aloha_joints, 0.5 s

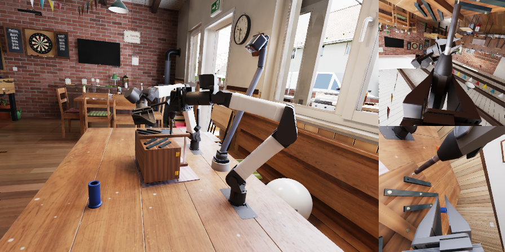R joints 26 21 76 44 33 61, 375 39 266, -6 90 -42, 26 42 87, 14. L joints 44 -35 117 16 89 0, 303 61 336, 70 -70 -14, 71 71 0, 34. Camera 474 923 483, -28 -93 -24, -96 27 7
[0.772, -0.607, 2.045, 0.271, 1.561, -0.005, 0.46, 0.461, 0.361, 1.322, 0.769, 0.583, 1.068, 0.19]

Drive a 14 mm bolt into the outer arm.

[0.778, -0.629, 2.103, 0.232, 1.576, -0.004, 0.30, 0.471, 0.376, 1.351, 0.605, 0.598, 0.997, 0.19]
